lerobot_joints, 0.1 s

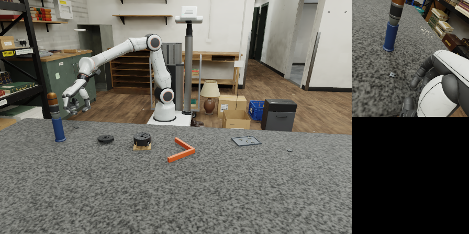R joints 57 6 106 25 50 -55, 473 -403 46, 14 21 -97, 83 -56 0, 12, tips 24 43 154, 25 90 156, 9 62 105, -14 57 94, -30 55 85. Torso joints 233. Base. Camera 1567 256 487, -92 -11 -36, -12 99 1
{"j1.pos": 57.4, "j2.pos": 6.2, "j3.pos": 105.8, "j4.pos": 25.0, "j5.pos": 50.4, "j6.pos": -54.6, "grip.pos": 9, "thumb_x.pos": 24.4, "thumb_y.pos": 42.7, "thumb_z.pos": 154.3, "index_x.pos": 24.6, "index_y.pos": 90.2, "index_z.pos": 156.5, "middle_x.pos": 9.2, "middle_y.pos": 61.9, "middle_z.pos": 104.9, "ring_x.pos": -13.9, "ring_y.pos": 57.0, "ring_z.pos": 93.6, "little_x.pos": -29.9, "little_y.pos": 55.2, "little_z.pos": 84.6, "t1.pos": 233.0, "forward.pos": 0.0, "left.pos": 0.0, "turn_left.pos": 0.0}

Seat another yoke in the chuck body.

{"j1.pos": 54.8, "j2.pos": 6.4, "j3.pos": 105.4, "j4.pos": 23.0, "j5.pos": 46.9, "j6.pos": -51.5, "grip.pos": 9, "thumb_x.pos": 24.4, "thumb_y.pos": 43.0, "thumb_z.pos": 154.3, "index_x.pos": 24.7, "index_y.pos": 89.6, "index_z.pos": 156.4, "middle_x.pos": 9.2, "middle_y.pos": 61.7, "middle_z.pos": 104.5, "ring_x.pos": -14.0, "ring_y.pos": 56.7, "ring_z.pos": 93.8, "little_x.pos": -29.9, "little_y.pos": 55.2, "little_z.pos": 84.7, "t1.pos": 233.0, "forward.pos": 0.0, "left.pos": 0.0, "turn_left.pos": 0.0}
